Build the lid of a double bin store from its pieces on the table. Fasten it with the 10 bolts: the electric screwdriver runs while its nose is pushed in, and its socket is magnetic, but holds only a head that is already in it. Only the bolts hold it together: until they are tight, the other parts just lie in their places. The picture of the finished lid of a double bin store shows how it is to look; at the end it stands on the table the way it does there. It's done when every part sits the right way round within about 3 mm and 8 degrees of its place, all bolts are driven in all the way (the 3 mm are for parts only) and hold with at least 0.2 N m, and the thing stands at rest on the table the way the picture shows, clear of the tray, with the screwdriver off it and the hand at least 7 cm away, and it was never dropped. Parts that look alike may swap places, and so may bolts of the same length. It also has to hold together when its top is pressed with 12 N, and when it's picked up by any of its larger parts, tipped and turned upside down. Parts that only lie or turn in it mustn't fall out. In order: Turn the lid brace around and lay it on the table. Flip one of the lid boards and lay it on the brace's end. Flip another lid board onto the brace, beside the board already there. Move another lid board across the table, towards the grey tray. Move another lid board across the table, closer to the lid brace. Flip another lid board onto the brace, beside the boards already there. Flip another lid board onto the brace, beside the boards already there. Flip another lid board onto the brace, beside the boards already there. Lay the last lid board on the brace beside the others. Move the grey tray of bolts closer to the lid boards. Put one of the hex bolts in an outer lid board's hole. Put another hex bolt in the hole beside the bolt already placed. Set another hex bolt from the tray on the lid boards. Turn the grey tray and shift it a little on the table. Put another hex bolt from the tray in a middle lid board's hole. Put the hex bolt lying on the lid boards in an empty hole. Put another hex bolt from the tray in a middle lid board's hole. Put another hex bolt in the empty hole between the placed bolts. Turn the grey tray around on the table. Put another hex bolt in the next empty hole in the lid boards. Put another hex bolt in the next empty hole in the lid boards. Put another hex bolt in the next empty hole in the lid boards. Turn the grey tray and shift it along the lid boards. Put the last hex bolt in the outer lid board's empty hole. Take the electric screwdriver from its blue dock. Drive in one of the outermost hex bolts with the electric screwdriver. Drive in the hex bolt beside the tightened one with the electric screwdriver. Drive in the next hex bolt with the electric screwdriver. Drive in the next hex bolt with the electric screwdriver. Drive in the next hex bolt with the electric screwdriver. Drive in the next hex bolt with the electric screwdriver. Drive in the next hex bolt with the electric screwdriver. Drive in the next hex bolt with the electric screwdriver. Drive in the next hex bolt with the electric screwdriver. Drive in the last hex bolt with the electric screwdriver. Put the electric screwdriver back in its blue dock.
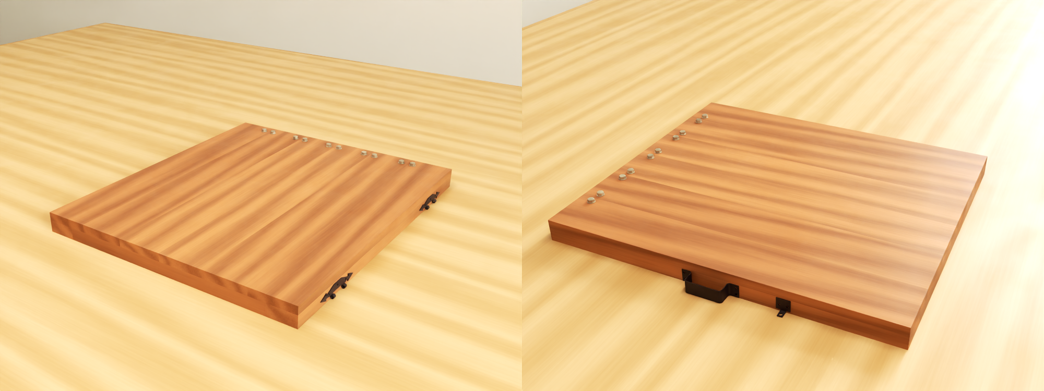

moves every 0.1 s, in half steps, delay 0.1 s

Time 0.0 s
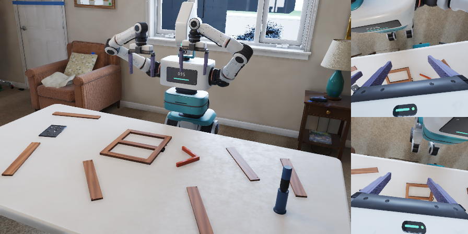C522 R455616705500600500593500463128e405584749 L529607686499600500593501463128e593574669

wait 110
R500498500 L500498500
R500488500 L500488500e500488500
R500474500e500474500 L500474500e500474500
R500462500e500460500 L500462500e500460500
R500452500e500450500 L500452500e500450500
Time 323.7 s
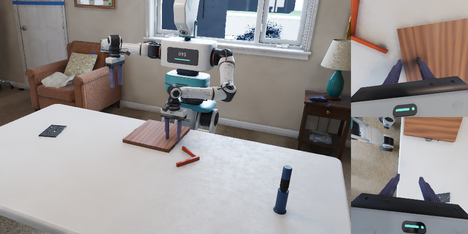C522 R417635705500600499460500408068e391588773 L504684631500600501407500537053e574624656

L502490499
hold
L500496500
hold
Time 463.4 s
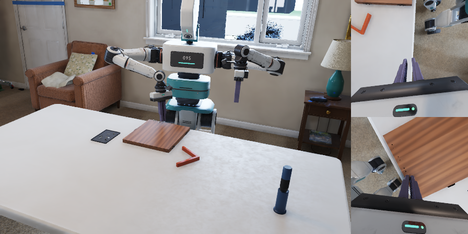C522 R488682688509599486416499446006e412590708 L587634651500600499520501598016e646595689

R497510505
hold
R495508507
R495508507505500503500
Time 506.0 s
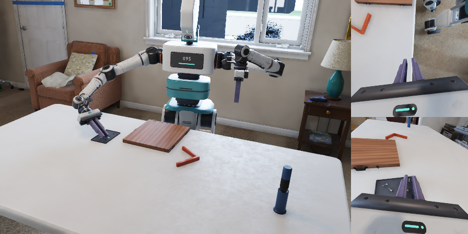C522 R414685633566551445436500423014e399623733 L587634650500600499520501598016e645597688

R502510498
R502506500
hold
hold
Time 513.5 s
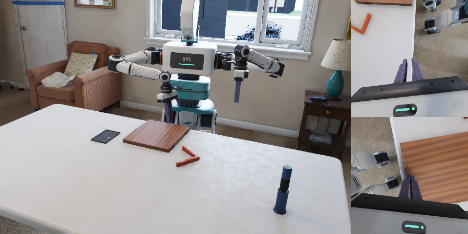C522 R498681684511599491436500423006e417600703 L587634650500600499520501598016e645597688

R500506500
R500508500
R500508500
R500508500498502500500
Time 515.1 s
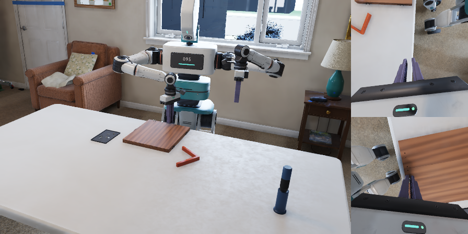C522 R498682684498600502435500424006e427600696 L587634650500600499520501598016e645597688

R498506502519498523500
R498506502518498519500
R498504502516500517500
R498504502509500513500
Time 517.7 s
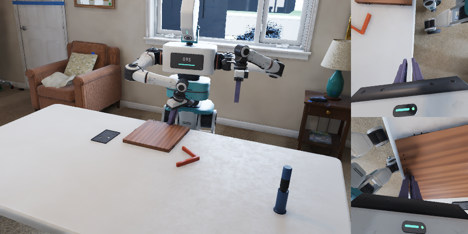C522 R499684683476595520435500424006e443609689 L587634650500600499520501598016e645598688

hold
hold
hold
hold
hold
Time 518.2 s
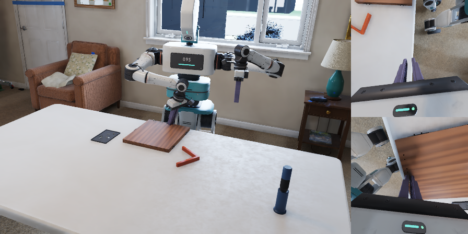C522 R499684683476595520435500424006e443609689 L587634650500600499520501598016e645598688

hold
hold
hold
hold
hold
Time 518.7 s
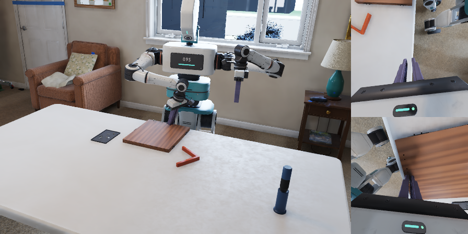C522 R499684683476595520435500424006e443609689 L587634650500600499520501598016e645598688

hold
hold
hold
hold
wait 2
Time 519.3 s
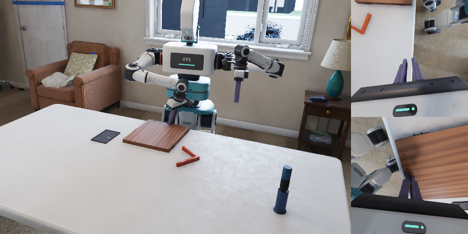C522 R499684683476595520435500424006e443609689 L587634650500600499520501598016e645598688

hold
hold
hold
hold
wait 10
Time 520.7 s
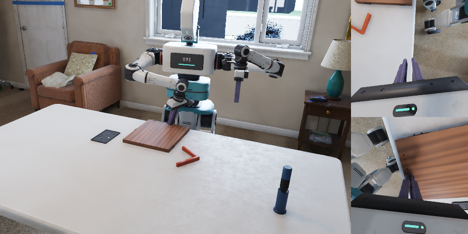C522 R499684683476595520435500424006e443609689 L587634650500600499520501598016e645598688

R499502504500500502515
R499502504500500502505
hold
hold
hold
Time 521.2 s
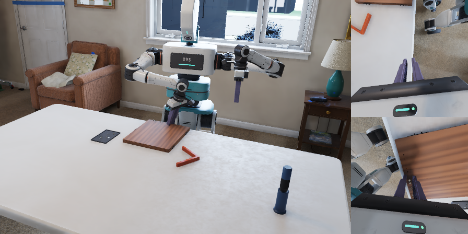C522 R499684684475595520435499424021e443609689 L587634650500600499520501598016e645598688

hold
hold
hold
R498502498500500500500
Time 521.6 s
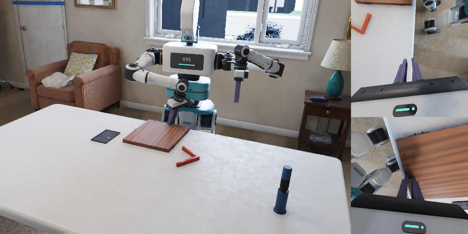C522 R499684684475595520435500424011e443609689 L587634650500600499520501598016e645598688

R498496498
R498488498
R497478496498502500500
R491470494494506501500
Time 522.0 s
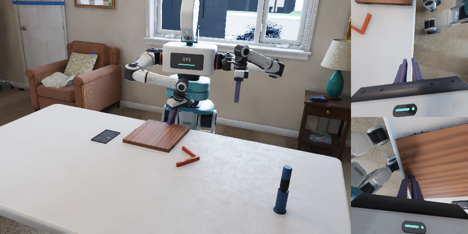C522 R499683684476595520435500424011e443609689 L587634650500600499520501598016e645598688

R472474483484516501500
R452486471472528501500
R436498466464536501500
R430506465460538502500
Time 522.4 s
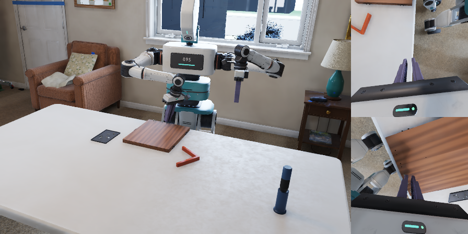C522 R491678679477597508424487436011e432604693 L587634650500600499520501598016e645598688

R425508462458540502500
R421506458458544502500
R416506457456544503500
R416506457456544504500
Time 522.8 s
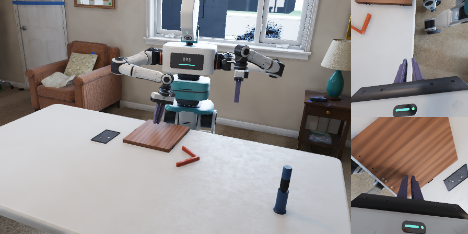C522 R476679672475596487410472466011e421603700 L587634650499600499520501598016e645598688

R421506458458542504500
R423504460458540504500
R422506464458540504500
R420508465456542503500
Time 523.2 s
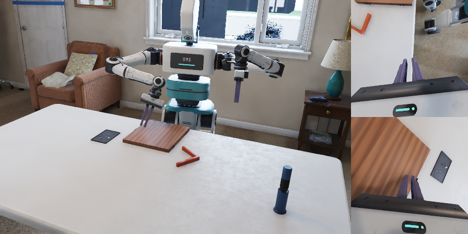C522 R458681662465587466406466507011e411605708 L587634650500600499520501598016e645598688

R422506464456542503500
R424502464458542502500
R418500465458542504500e492518514
R410500469458542504500
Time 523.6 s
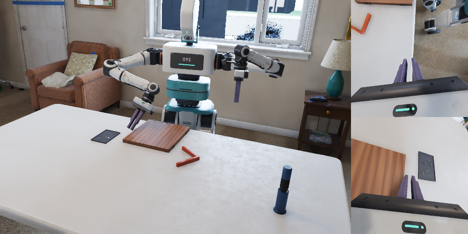C522 R438682653449571452418475551011e407611715 L587634650500600499520501598016e645598688

R415498470458540502500e497510507
R421498473460538502500e505496493
R438496475468530502500e511488484
R458498484478522502500
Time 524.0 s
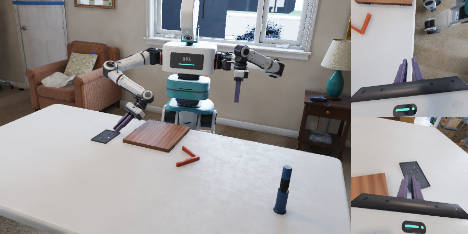C522 R420681647433555451438494578011e407611714 L587634650500600499520501598016e645597688

R478500490488512502500
R493500497496504501500
hold
R500500500
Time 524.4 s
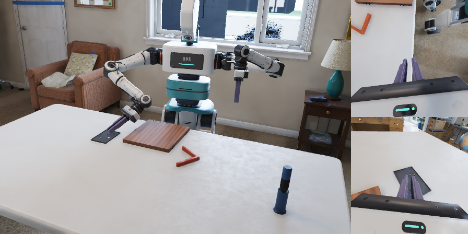C522 R415681645428550452444500583011e408612714 L587634650500600499520501598016e645597688

hold
R500500500
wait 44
R496500501
R487502498
R479504496
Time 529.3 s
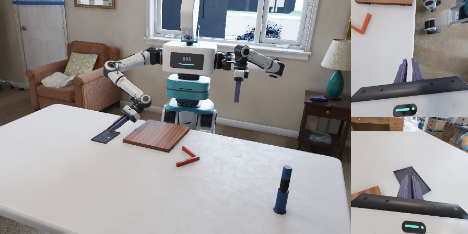C522 R415681645428551452444499583011e408612714 L587634650500600499520501598016e645597688

R473506495
R468508494
R464508493
R466510492e492492510
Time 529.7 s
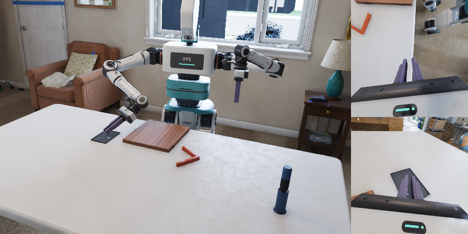C522 R409683644428551452444499583011e406612716 L587634650500600499520501598016e645597688

R475512495
R485510497
R494510501
R500508502
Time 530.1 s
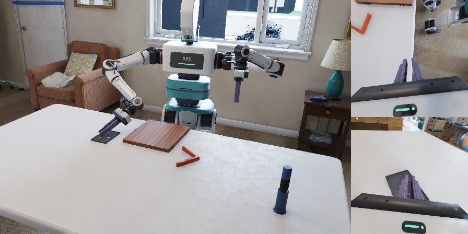C522 R403685643428550452444499583011e405611718 L587634650500600499520501598016e645597688

R500506500
R497502496
R493500495
R493496497
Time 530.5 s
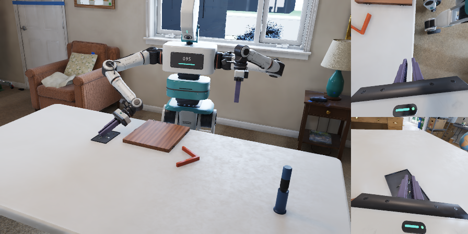C522 R403686643428551452444499583011e405612718 L587634650500600499520501598016e645597688

R498494498
R506490501500502500500
R517484503500504500500
R531484504500508500500
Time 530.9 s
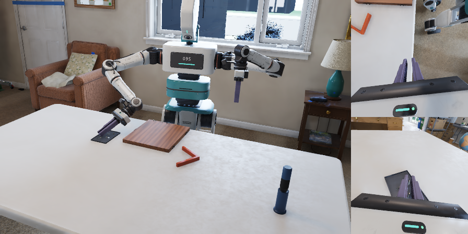C522 R403684643428551453445499584011e405611717 L587634650500600499520501598016e645597688

R548488505500512500500e531504461
R553492508500514500500e539498452
R546492505500512500500e540488454
R531494504500510500500
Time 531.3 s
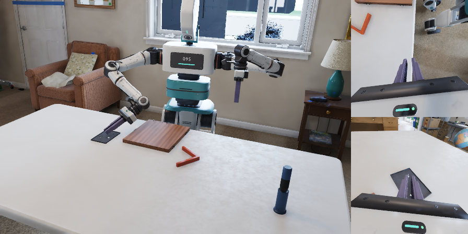C522 R412682644425551458451500587011e410611711 L587634650500600499520501598016e645598688

R515496501
hold
hold
hold
